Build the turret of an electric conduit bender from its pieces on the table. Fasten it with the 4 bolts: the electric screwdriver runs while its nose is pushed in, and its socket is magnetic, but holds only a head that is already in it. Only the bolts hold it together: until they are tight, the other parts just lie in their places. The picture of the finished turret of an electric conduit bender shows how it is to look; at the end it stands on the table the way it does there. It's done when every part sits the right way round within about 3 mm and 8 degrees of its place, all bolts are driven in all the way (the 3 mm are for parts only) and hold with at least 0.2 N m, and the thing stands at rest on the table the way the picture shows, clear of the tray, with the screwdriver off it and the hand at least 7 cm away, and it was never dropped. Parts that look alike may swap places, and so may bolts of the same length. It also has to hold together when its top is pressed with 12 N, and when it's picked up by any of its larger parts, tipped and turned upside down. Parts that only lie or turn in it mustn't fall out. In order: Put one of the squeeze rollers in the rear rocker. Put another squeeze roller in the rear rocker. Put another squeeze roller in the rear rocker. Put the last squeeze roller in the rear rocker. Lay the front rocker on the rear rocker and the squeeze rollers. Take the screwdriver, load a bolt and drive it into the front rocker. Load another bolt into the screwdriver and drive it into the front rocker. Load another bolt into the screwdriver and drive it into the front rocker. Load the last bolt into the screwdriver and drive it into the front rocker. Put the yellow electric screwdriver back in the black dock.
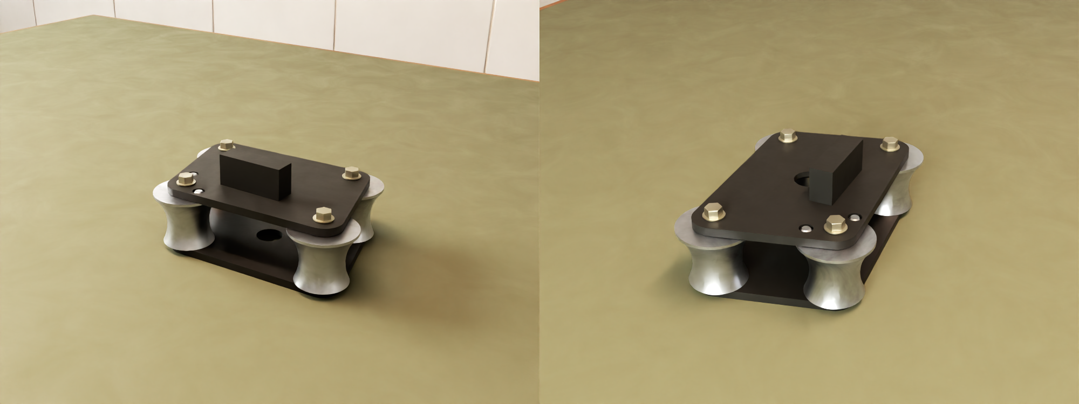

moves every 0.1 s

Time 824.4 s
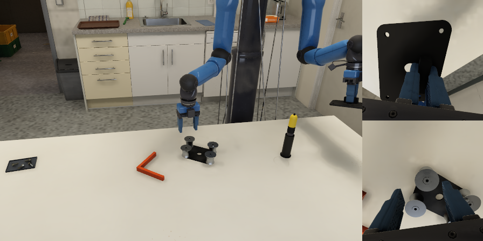C530 R507678541500600501595500531062e548612609 L679636535504597475575514565015e658611620

B500475500
B500471500
B499468499
B499464499
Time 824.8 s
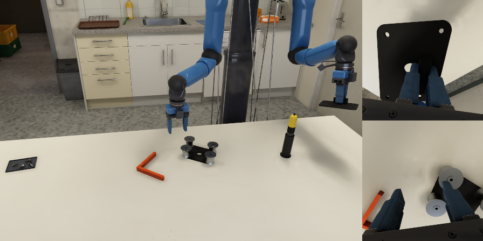C530 R494678539500600501595499530062e535612607 L666636533504597475575514565015e645611618

B500460500
B500456500
B500453500
B500449500
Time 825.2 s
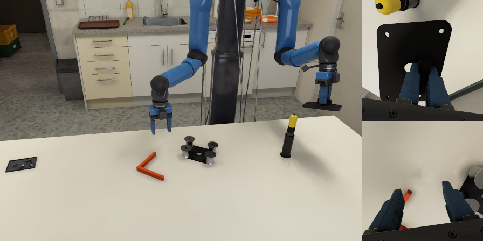C530 R475678536500600501595499530062e516612604 L647636530504597475575514565015e626611615

B500447499
B499446499
B499444500
R500499501 B500443500
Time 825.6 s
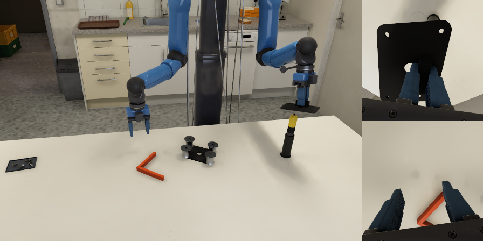C530 R451678532500600501595499530062e492612600 L623636525504597475575513565015e602611611

B500442499
B499441499
B499441500
B500442500
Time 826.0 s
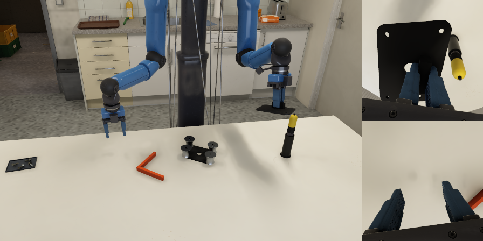C530 R425678528500600501595499530062e466612596 L596636521504597475575513565015e576611606

B500442500
B500443499
B500445499
L500497501 B500448500
